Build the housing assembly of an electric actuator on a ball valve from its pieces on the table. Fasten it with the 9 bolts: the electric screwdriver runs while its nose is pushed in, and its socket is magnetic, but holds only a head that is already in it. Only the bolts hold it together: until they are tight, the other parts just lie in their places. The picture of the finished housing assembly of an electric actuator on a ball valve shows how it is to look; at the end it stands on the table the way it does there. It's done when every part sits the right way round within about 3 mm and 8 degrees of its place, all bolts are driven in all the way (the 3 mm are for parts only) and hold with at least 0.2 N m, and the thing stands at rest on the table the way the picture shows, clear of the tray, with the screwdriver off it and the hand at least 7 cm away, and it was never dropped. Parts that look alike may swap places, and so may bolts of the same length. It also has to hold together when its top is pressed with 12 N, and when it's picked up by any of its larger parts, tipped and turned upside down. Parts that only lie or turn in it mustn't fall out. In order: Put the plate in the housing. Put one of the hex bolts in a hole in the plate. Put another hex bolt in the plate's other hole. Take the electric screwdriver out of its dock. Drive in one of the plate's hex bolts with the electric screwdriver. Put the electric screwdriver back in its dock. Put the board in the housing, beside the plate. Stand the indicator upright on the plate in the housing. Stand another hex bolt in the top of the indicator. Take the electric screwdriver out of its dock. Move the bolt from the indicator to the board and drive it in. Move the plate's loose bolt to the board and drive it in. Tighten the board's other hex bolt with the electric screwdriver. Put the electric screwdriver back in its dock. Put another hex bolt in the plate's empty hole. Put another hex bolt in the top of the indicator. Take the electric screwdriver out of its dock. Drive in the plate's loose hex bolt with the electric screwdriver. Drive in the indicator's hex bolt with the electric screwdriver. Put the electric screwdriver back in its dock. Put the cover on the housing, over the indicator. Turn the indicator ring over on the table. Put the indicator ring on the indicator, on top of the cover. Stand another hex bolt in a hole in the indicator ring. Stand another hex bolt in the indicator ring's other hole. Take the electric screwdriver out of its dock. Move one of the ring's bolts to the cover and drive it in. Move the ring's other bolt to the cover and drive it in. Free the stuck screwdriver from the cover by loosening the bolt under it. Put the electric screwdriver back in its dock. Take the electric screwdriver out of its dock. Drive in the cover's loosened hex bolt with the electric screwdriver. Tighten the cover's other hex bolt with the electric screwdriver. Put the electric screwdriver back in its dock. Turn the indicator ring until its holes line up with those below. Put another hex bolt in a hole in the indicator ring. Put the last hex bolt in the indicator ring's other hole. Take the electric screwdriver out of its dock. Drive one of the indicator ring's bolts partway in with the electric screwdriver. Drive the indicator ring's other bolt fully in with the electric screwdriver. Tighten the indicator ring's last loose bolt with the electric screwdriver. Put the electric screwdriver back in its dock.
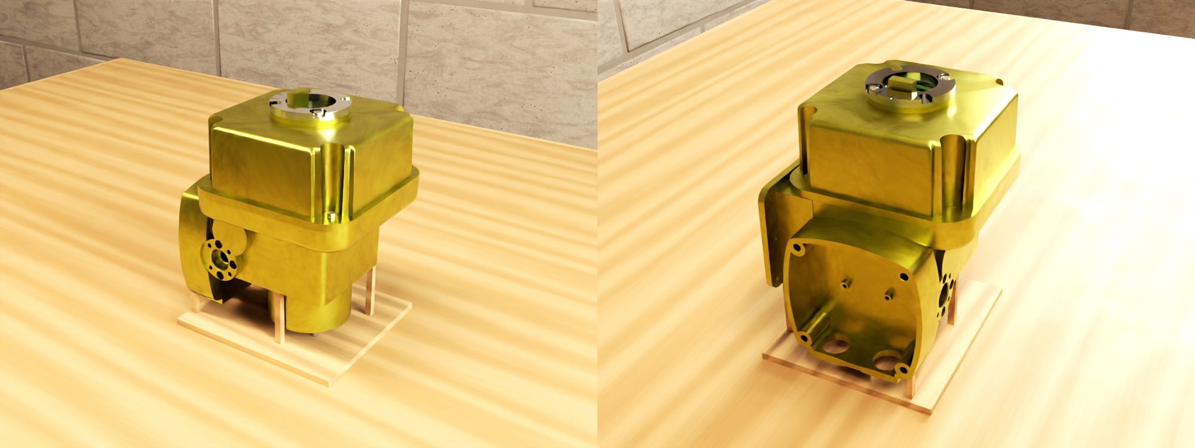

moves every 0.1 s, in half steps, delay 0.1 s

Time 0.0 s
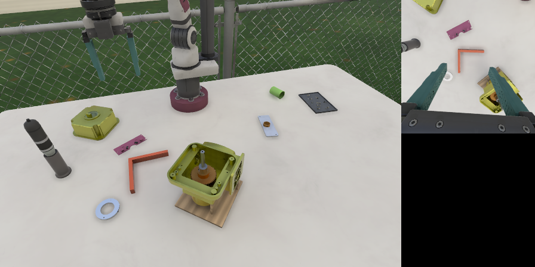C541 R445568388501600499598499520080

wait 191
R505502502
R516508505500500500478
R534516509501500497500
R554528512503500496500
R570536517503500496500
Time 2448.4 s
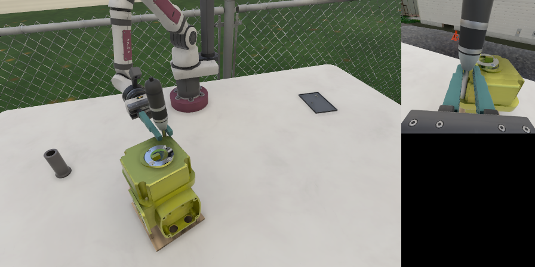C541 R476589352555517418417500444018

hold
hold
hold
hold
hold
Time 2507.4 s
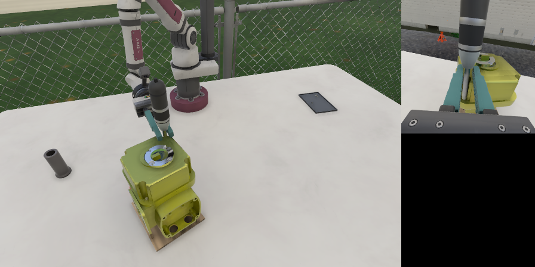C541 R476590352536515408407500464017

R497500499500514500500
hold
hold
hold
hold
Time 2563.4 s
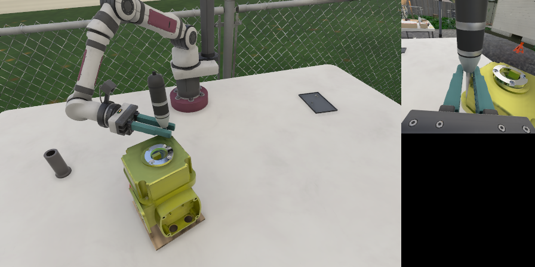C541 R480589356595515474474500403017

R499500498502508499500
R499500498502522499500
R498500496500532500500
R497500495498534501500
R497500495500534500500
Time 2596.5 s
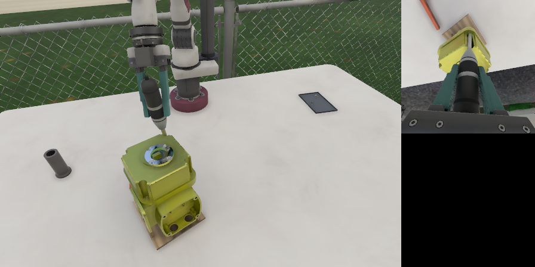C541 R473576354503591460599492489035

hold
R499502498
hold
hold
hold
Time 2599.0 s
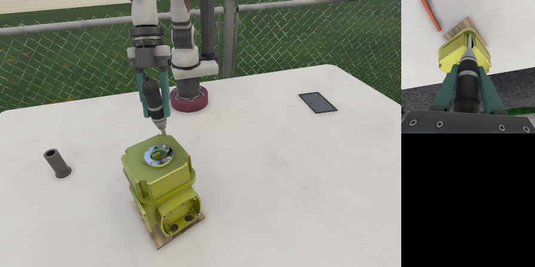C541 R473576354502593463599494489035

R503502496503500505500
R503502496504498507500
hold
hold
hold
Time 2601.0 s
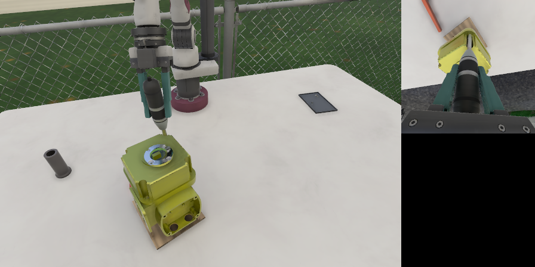C541 R474576353501594465599495489035

hold
hold
hold
hold
hold
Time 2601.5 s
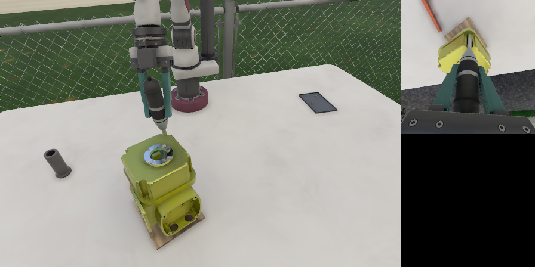C541 R474576353500594465599495489035

hold
hold
R499502498
hold
hold
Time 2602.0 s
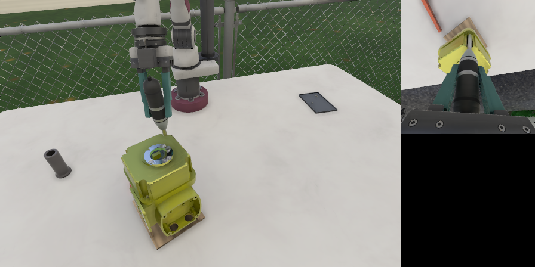C541 R474576353501593464599495489035

hold
hold
hold
hold
hold
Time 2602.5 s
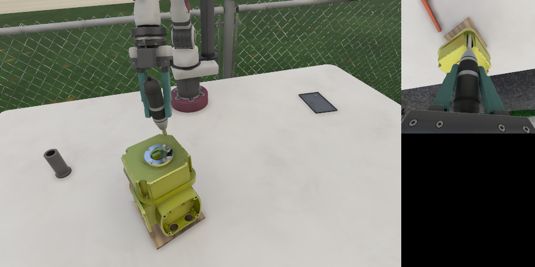C541 R474576353500593464599495489035

hold
hold
hold
hold
hold
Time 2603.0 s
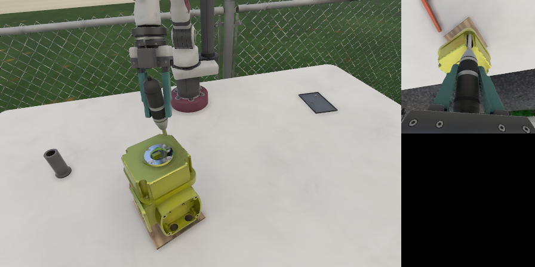C541 R474576353501593464599495489035

hold
hold
hold
hold
hold
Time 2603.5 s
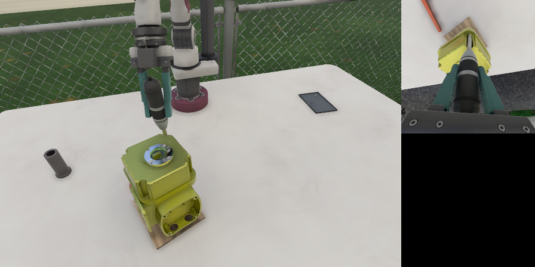C541 R474576353500593464599495488035

hold
hold
hold
hold
hold
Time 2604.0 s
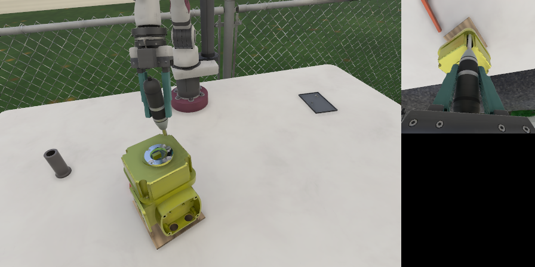C541 R474576353500593464599495488035

hold
hold
hold
R499500498
R499498498502500504500
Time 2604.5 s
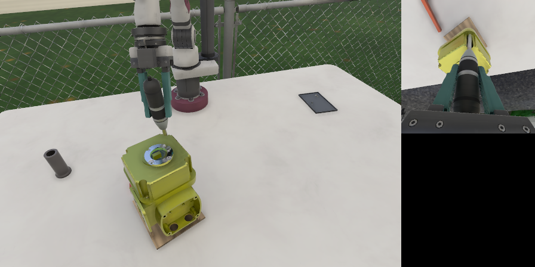C541 R474576353501593464599495489035

R497496499503500501500
R496496502500500500500
R495496503499500498500
R494498501499500498500
R496494502499500498500
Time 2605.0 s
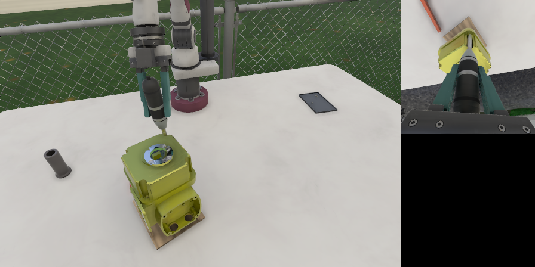C541 R473576354502593463599493488035

R496494502496498497500
R497494504
R497494504495500498500
R500496504
R501498502
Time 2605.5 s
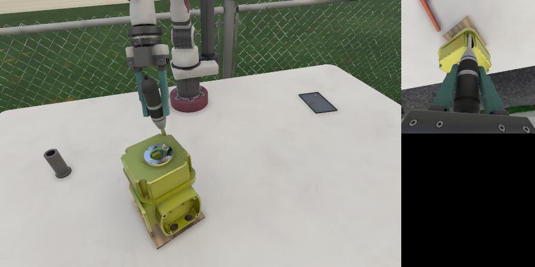C541 R472576355504592461599491489035

R500496500499500498500
hold
hold
hold
hold
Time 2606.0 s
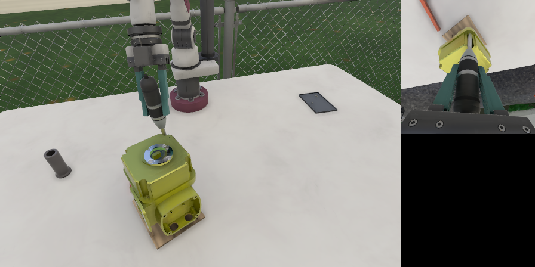C541 R472576355504592460599491489035

hold
hold
hold
hold
hold
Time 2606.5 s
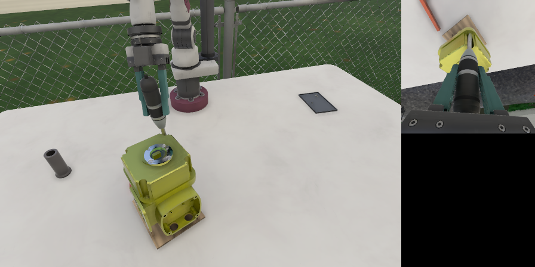C541 R472575355504592460599491489035

hold
R501498502499490498500
R501498502499476498500
R503498501500468500500
R502498499500466500500
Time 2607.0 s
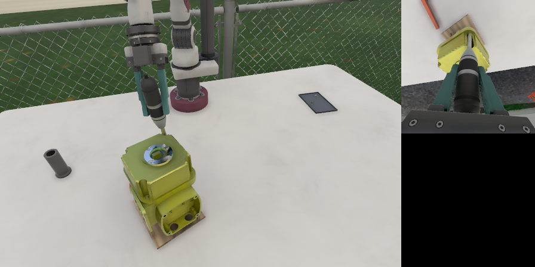C541 R472575355508591460600491500035

R502498499502466499500
R502496499502466499500
R502496499502468499500
R502496499500468500500
R502496499500478500500
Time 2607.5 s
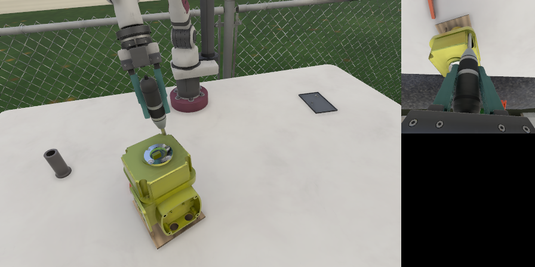C541 R473575354520591464595491530035

hold
R498496501500498500500
hold
hold
hold
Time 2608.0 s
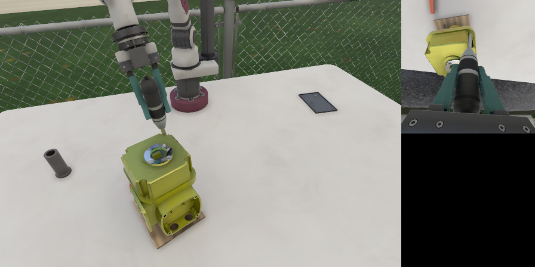C541 R474575354523591466592490537035

hold
hold
hold
hold
hold
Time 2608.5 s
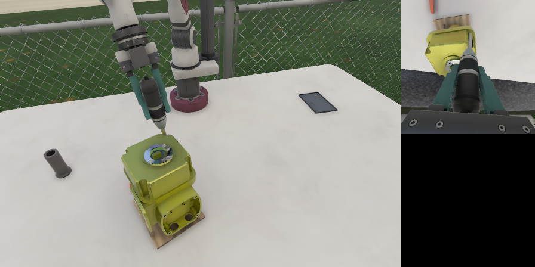C541 R474575354523591466592491537035

R499498503500496500500
R501498502500484500500
R501498502503474501500
R501498502503468501500
R502498504501466502500
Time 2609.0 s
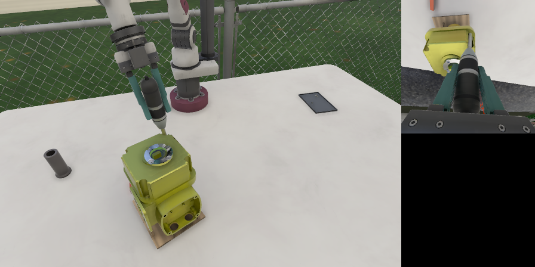C541 R474575354528591469587490549035

R504498503501466502500
R504498503501466502500
R502500504501466502500
R502500504501470502500
R501500502501482502500
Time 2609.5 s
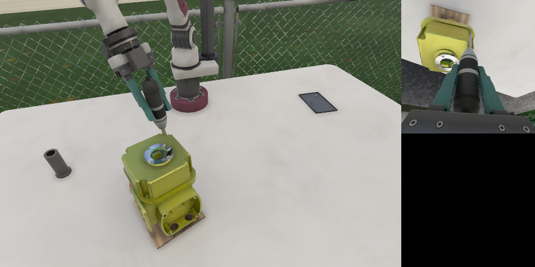C541 R475575354536591478568491573035

hold
hold
hold
hold
hold
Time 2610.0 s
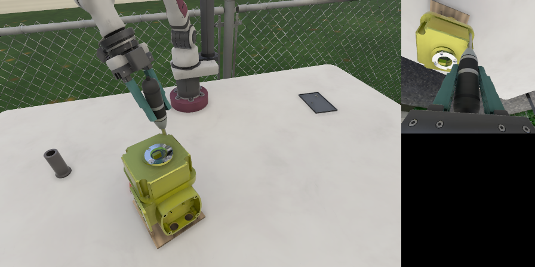C541 R475575354537591479565491576035

hold
hold
hold
hold
hold
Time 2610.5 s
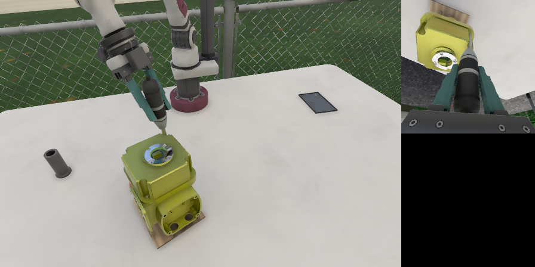C541 R475575354537591480564491576035

R500500500501496502500
R503500501501482502500
R503502501501472502500
R503502501501468502500
R503500501500466500500
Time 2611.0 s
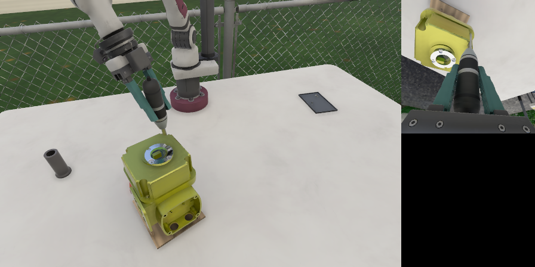C541 R476575354539591485553491584035

R502502504500466500500
R502502504501466502500
R504502503501466502500
R504502503501472502500
R501502502500484500500
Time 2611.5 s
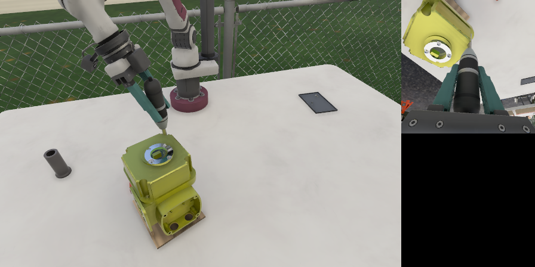C541 R477575355541591497525492596035

hold
hold
hold
hold
hold
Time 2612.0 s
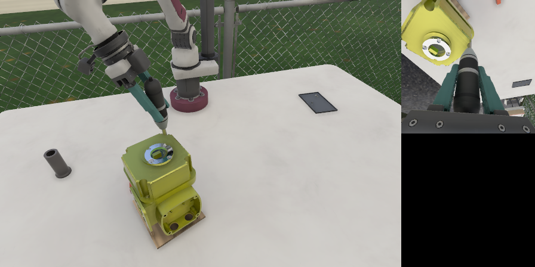C541 R476575355542591499521492597035

hold
hold
hold
hold
hold
